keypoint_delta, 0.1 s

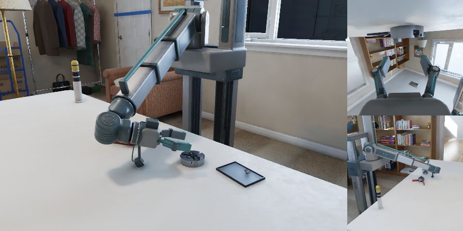R 35 333 774, 96 23 14, -14 0 99, 75. Base. Camera 405, 0 31 95, 100 0 0

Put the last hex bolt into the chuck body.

R500500500501499494499499505
